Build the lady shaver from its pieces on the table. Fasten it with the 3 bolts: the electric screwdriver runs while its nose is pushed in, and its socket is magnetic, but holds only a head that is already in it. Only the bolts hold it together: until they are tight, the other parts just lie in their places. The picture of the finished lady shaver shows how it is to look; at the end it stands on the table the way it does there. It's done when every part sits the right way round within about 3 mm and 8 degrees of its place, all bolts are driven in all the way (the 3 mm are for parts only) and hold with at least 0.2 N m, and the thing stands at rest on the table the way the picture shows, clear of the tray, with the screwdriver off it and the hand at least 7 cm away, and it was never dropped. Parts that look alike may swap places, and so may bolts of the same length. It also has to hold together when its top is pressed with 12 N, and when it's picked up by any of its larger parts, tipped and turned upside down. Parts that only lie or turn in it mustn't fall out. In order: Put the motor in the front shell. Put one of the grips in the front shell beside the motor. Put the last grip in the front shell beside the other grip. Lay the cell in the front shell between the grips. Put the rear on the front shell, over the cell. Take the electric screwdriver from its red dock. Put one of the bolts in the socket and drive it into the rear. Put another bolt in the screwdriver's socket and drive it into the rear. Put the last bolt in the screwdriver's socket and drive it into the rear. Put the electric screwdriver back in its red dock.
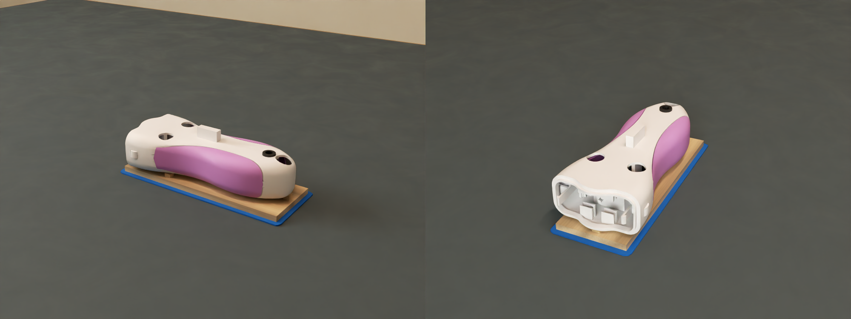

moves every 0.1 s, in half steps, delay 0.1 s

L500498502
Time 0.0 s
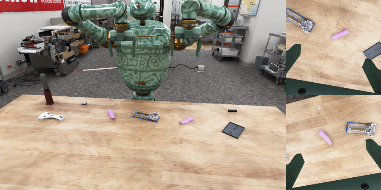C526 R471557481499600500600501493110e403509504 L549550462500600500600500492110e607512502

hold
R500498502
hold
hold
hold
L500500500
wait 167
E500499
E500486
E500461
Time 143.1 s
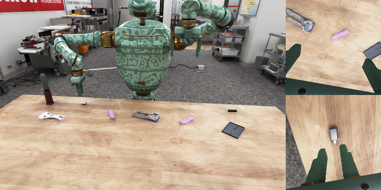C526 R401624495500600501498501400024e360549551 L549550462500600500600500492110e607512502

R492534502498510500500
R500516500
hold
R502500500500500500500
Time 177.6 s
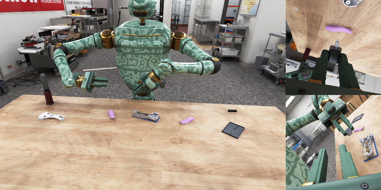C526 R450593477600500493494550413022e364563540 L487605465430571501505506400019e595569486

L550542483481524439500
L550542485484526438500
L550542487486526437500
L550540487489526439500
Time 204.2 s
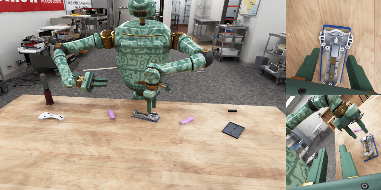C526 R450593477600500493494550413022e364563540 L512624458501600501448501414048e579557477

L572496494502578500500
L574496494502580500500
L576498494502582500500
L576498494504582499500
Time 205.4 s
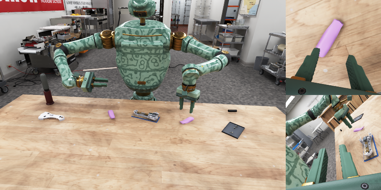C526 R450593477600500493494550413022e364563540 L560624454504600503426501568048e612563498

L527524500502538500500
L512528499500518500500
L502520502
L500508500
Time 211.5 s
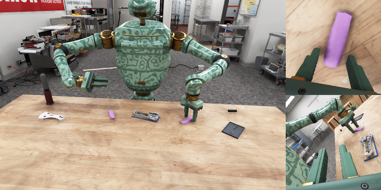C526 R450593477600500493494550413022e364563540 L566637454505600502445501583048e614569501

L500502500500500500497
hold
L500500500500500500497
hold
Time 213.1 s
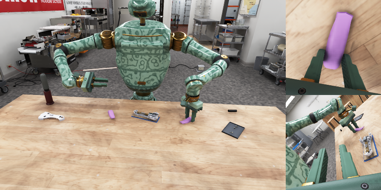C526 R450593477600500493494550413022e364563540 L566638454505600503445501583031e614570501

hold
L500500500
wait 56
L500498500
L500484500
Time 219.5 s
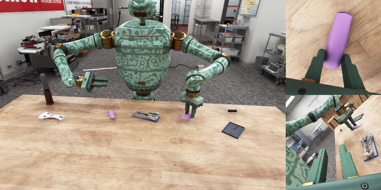C526 R450593477600500493494550413022e364563540 L563630454503600504443498582030e615567501

R500500500500500500505 L413450515514490515500
R504500499508506500500 L403456517514488517500
R511500495520512500497 L401460517514488517500
R529498492534520499500 L402460519514490517500
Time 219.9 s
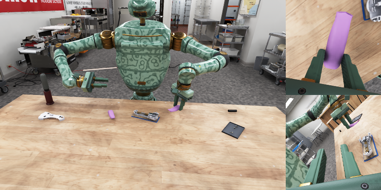C526 R450593476600500490491553416027e364563540 L545620457491599513438484577030e609564494

R550498485549528498500 L401460517514490517500
R564498482560536493500 L401458517514490517500
R569498479565542488500 L401458517514490515500
R564500482561542487500 L411462515513490514500e453488473
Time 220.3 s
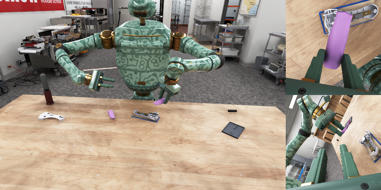C526 R461593473595504470479580444024e364563540 L524611461478595522436469570030e599563487

R552502487550536485500 L427468514511492512500
R545502490542530485500 L437470512511492512500
R547504490540528485500 L437470512511492512500
R548504484539532481500 L431468511511492512500
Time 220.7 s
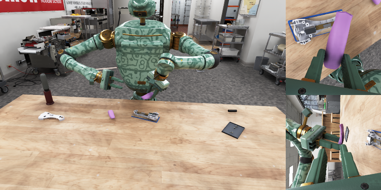C526 R473593469586509449479596482024e367573540 L508604463468590528435457562030e590561482

R542504479535532480500 L433468512511494512500
R533504474524522487500 L445474512511494512500
R528504478511510494500 L465482508508494508500
R517502486 L482492504505496505500
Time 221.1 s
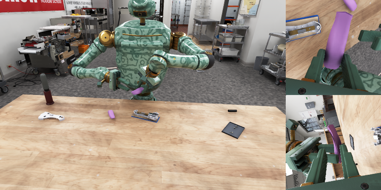C526 R481595465577512438489599506024e380597542 L495598466460585534435448556030e582561479

R505500497500502500500
hold
hold
hold
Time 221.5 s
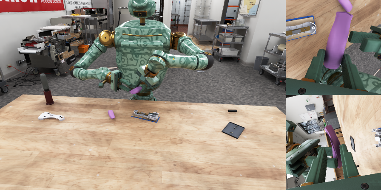C526 R483595464576512437490599507024e383600541 L494598466458584534436446554030e581561478

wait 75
R502500500500500500496
R510500490500498500500
R519502482
R520502479502498500500
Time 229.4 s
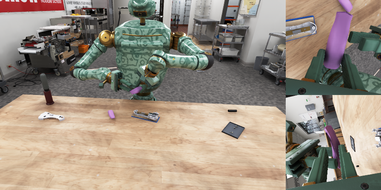C526 R483595463577512437490599507020e384600540 L494598466458584534436446554030e581561478

R519502484
R514502489
R511500494
R507500494e509508494
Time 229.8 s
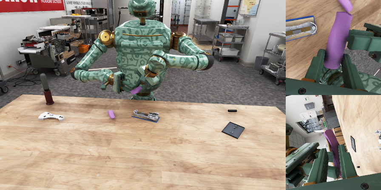C526 R487596459578513438490599508020e387601535 L494598466458584534436446554030e581561478

R505500497
hold
hold
R500498502500500500496
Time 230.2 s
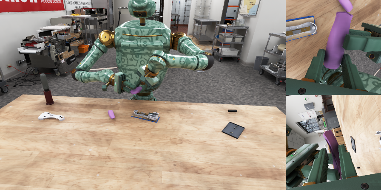C526 R489596458577513438490599508020e388602534 L494598466458584534436446554030e581561478

hold
R500500500500500500496
hold
R500498502500500500497
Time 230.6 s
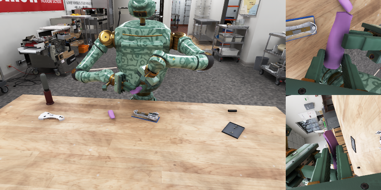C526 R489596458577513438490599508012e388602534 L494598466458584534436446554030e581561478

R500498502
R500500502500500500497
hold
hold
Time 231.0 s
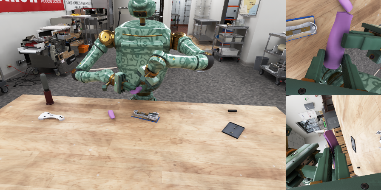C526 R489596458577513438490599508007e388602534 L494598466458584534436446554030e581561478

hold
hold
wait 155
L500498502500500500512
hold
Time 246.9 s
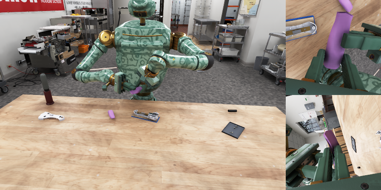C526 R489596458577512438490599508007e388603534 L494598466458584534436446554035e581561478

hold
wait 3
L502496500
R500498500 L507482494
R497498503500500502500 L518468490
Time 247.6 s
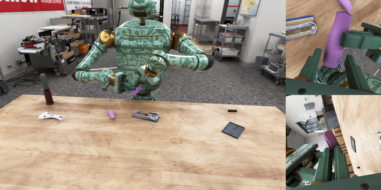C526 R489596458577513438490599508007e388602534 L494597466458584535436446554042e581561478

R487496515501500506500 L538456494
R478500523503500514500 L557452506e548466514
R488512519511500532500 L573466527
R504526509517498550500e504470442 L584486545
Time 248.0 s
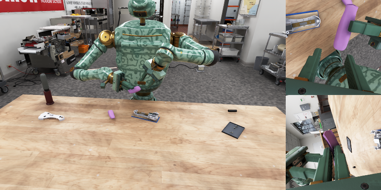C526 R485596461576520438482598510007e385600535 L503588466458584534436446554042e587556480

R519536502521488557500 L588498555
R525538501523478558500 L586500557
R525536503524466554500 L581500554
R524534505525458550500 L574498547
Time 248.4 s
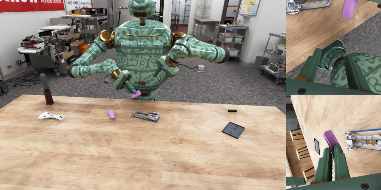C526 R490604462566558452443580519007e388591519 L521588477458584534436446554042e605555490

R524532505524450544500e549446422 L555498535
R526528507522444536500 L536500525
R526526507520438528500 L517502513
R526524505519434522500 L505500505
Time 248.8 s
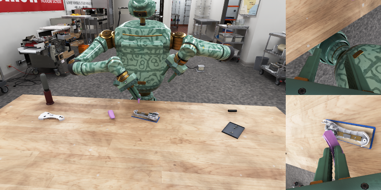C526 R495611463556582487418557503007e398580502 L532588483458584534436446554042e616555499

R524522505518430515500
R524522507518428508500
R526522507515426501500
R526524507513426495500
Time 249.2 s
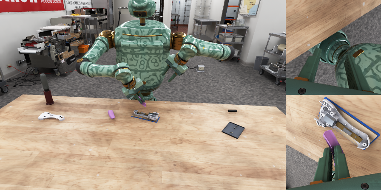C526 R500616464544586525421551466007e414575492 L532588483458584534436446554042e616554500

R523522503512426491500
R521520502510428488500
R517522502507436484500
R513526501505450485500e590508507
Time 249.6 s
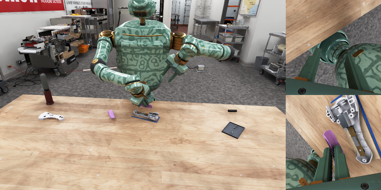C526 R505621465529579553453560436007e436574488 L532588483458584534436446554042e616554500

R505530503502468489500
R501530504501484494500
R498520500
R498508500
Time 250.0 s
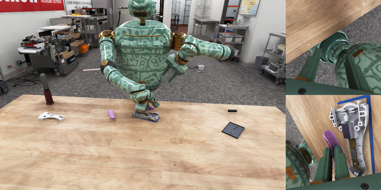C526 R506627465523576561472565429007e450576490 L532588483458584534436446554042e616555500

hold
hold
hold
hold
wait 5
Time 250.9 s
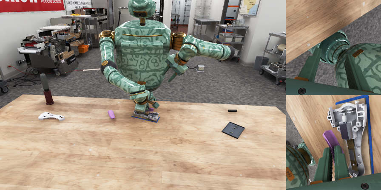C526 R506628465523576560472565429007e450577490 L532588483458584534436446554042e616555500

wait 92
R500498500502500500500
R500500500510504500500
R500502500512506499500
R500506500508504498500
R500508500
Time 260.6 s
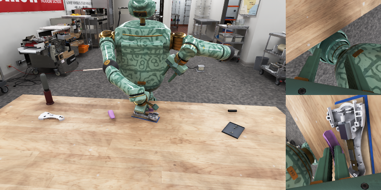C526 R506628465525573564470568434007e453575490 L532588483458584534436446554042e616555500

R498508500
R498506500
R500506500
R502506500495500503500e501510504
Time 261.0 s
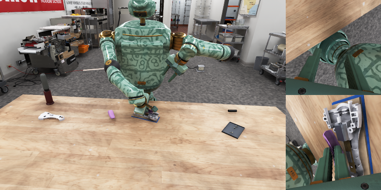C526 R505630465526572565470570435007e455576490 L532588483458584534436446554042e616555500

R502506502483500508500
R501506504477500509500
R499504504479500509500
R498504502485500505500
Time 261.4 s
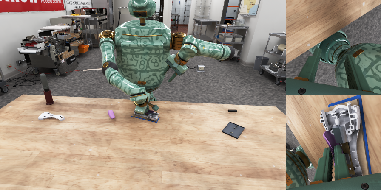C526 R506631465523579557467561428007e450579491 L532588483458584534436446554042e616555500

R500502502487500505500
R500502502489500505500
R501500504493498504500
hold
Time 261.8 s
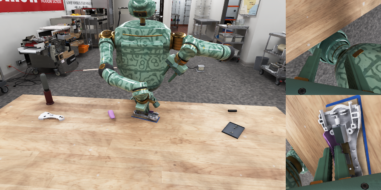C526 R506632465519585548465552422007e446581491 L532588483458584534436446554042e616555500

R501500506498498500500
hold
R501500504
R501502504
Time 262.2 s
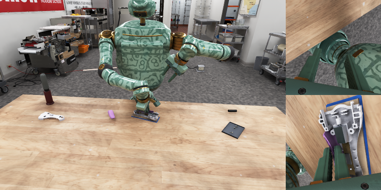C526 R506632465518587547465550421007e445582491 L532588483458584535436446554042e616555500

hold
R498504502500500500500
R498502500500502500500
R498502498500504500500
hold
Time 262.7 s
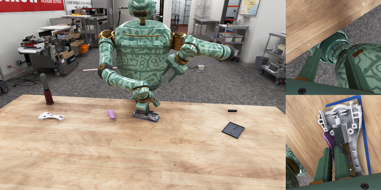C526 R506632465518587546465550421007e445582491 L532588483458584534436446554042e616555500

hold
hold
R498502500500500500500
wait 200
R500502500500500500505
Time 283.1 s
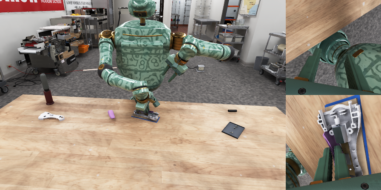C526 R506632465519587546464550421007e445582491 L532588483458584534436446554042e616555500

R500500500
hold
hold
R500492498
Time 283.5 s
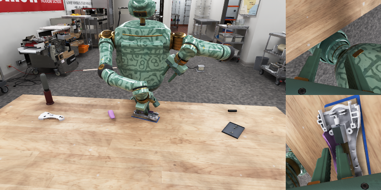C526 R506632465519586547464550421011e445582491 L532588483458584534436446554042e616555500

R496482493
R495468489
R496462493
R491460498497504505537
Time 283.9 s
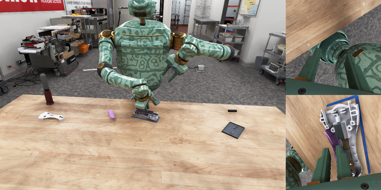C526 R505628464519587546464550421012e445580491 L532588483458584534436446554042e616555500

R480460502494512510500
R454470506493520516500
R426488510490528521500
R406500512487532523500
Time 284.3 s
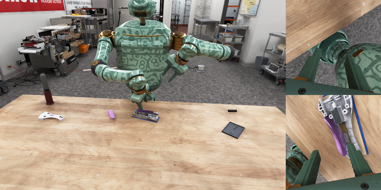C526 R498621464516590540451543424049e437576489 L532588483458584534436446554042e616555500

R401506513485534524500
R399508514485536524500
R401506513484536522500
R402506511484536520500
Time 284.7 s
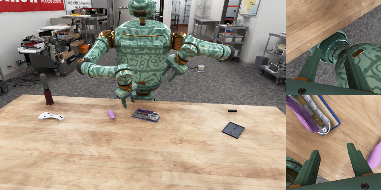C526 R477623467509596526427524435049e415575492 L532588483458584534436446554042e616555500

R400508510483538518500
R404512511483536516500
R414518510483534516500
R438524507486526511500
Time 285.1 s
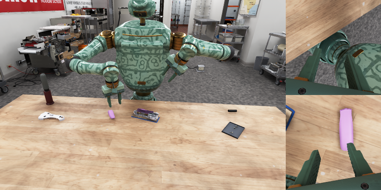C526 R457625469502599511411507455049e397573500 L532588483458584534436446554042e616555500

R468530505493514506500
R492524502
R500512500
hold
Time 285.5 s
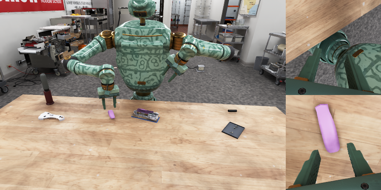C526 R451630469499600506407501464049e391575505 L532588483458584534436446554042e616555500

hold
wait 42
R500500502498500500503
R502508500
R503520497500500500497
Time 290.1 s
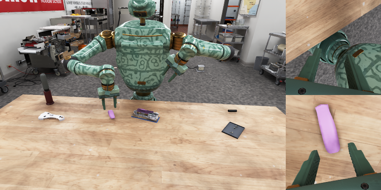C526 R451630469498600506407501464052e391575505 L532588483458584534436446554042e616555500

R504524499
R502524502500500498500
R500520502
R500516502
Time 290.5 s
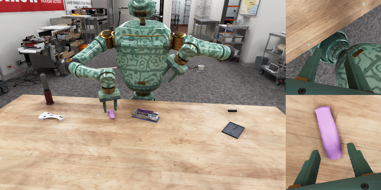C526 R452635469499600506407501464049e392578505 L532588483458584534436446554042e616555500

R500512502
R500508502498500500503
R500506502
R500504502
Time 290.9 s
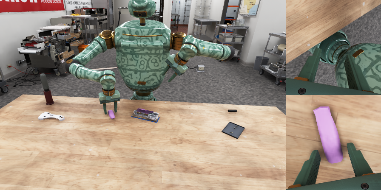C526 R452638469499600505407501464049e393580506 L532588483458584534436446554042e616555500

hold
R500500500500500500503
R500500500500500500497
hold
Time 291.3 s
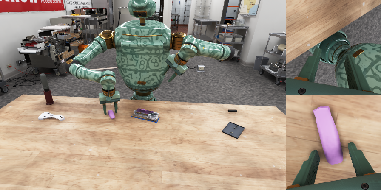C526 R452639469499600505407501464047e393580506 L532588483458584534436446554042e616555500

R500498502500500500497
hold
R500498500500500500497
hold
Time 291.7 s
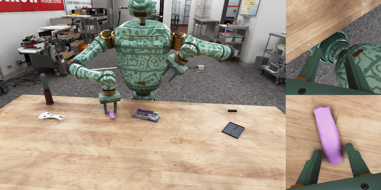C526 R452638469499600505407501464041e393580506 L532588483458584534436446554042e616555500

R500500500500500500497
hold
R500500502500500500497
R500498502
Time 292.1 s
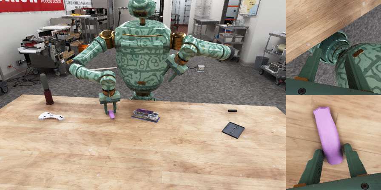C526 R452639469499600505407501464035e393580506 L532588483458584534436446554042e616555500

R500498502500500500497
hold
R500500500500500500497
hold
